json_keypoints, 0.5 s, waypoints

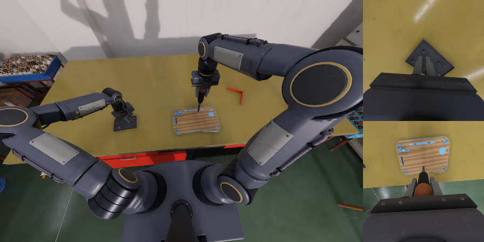R 444 -140 277, 0 0 -100, 0 -100 0, 34. L 472 294 49, -1 -1 -100, -68 74 0, 8. Base. Camera 40 -5 718, 51 -5 -86, -9 -100 0
{"right": {"points": [443.5, -139.7, 397.1, 443.6, -112.5, 277.2, 443.5, -166.9, 277.1]}, "left": {"points": [473.3, 294.5, 169.3, 463.0, 303.9, 49.3, 481.9, 283.3, 49.4]}, "base": [0.0, 0.0, 0.000]}

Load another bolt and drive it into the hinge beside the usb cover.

{"right": {"points": [443.5, -139.4, 398.0, 443.7, -117.4, 278.0, 443.6, -161.5, 278.1]}, "left": {"points": [471.4, 294.2, 135.5, 460.7, 303.9, 15.5, 480.3, 282.6, 15.5]}, "base": [0.0, 0.1, 0.000]}
